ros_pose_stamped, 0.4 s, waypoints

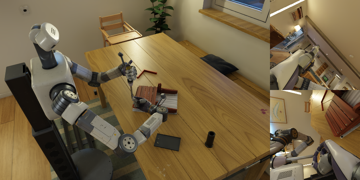R 430 -101 209, -78 51 36, 29 81 -51, 0, tips 18 41 106, 19 54 108, 6 45 62, -10 43 56, -22 42 51. L 394 -131 414, -72 -65 23, -69 64 -33, 0, tips 69 -93 80, 22 -49 86, 5 -42 81, -11 -41 78, -29 -45 74. Base. Camera 132 -1002 1037, 27 73 -63, 92 -40 -7
right_pose: {position: {x: 0.4304, y: -0.1010, z: 0.2091}, orientation: {x: -0.309, y: -0.476, z: 0.000, w: 0.823}}
right_gripper: {position: 0.0000}
right_thumb: {thumb_x: 0.0181, thumb_y: 0.0415, thumb_z: 0.1060}
right_index: {index_x: 0.0191, index_y: 0.0536, index_z: 0.1076}
right_middle: {middle_x: 0.0063, middle_y: 0.0446, middle_z: 0.0625}
right_ring: {ring_x: -0.0103, ring_y: 0.0429, ring_z: 0.0557}
right_little: {little_x: -0.0217, little_y: 0.0417, little_z: 0.0506}
left_pose: {position: {x: 0.3941, y: -0.1312, z: 0.4143}, orientation: {x: 0.118, y: -0.608, z: 0.405, w: 0.673}}
left_gripper: {position: 0.0000}
left_thumb: {thumb_x: 0.0687, thumb_y: -0.0932, thumb_z: 0.0798}
left_index: {index_x: 0.0218, index_y: -0.0493, index_z: 0.0861}
left_middle: {middle_x: 0.0048, middle_y: -0.0425, middle_z: 0.0809}
left_ring: {ring_x: -0.0111, ring_y: -0.0409, ring_z: 0.0779}
left_little: {little_x: -0.0288, little_y: -0.0445, little_z: 0.0739}
base: {forward: 0.0000, left: 0.0000, turn_left: 0.000}

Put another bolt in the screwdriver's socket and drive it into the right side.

right_pose: {position: {x: 0.4296, y: -0.1014, z: 0.2099}, orientation: {x: -0.267, y: -0.512, z: -0.038, w: 0.816}}
right_thumb: {thumb_x: 0.0191, thumb_y: 0.0522, thumb_z: 0.1006}
right_index: {index_x: 0.0220, index_y: 0.0405, index_z: 0.0963}
right_middle: {middle_x: 0.0063, middle_y: 0.0447, middle_z: 0.0624}
right_ring: {ring_x: -0.0105, ring_y: 0.0432, ring_z: 0.0554}
right_little: {little_x: -0.0212, little_y: 0.0412, little_z: 0.0514}
left_pose: {position: {x: 0.3935, y: -0.1312, z: 0.4147}, orientation: {x: 0.120, y: -0.608, z: 0.404, w: 0.673}}
left_thumb: {thumb_x: 0.0647, thumb_y: -0.0954, thumb_z: 0.0801}
left_index: {index_x: 0.0218, index_y: -0.0484, index_z: 0.0833}
left_middle: {middle_x: 0.0049, middle_y: -0.0432, middle_z: 0.0764}
left_ring: {ring_x: -0.0111, ring_y: -0.0408, ring_z: 0.0743}
left_little: {little_x: -0.0288, little_y: -0.0441, little_z: 0.0723}
base: {forward: 0.0000, left: 0.0001, turn_left: 0.000}
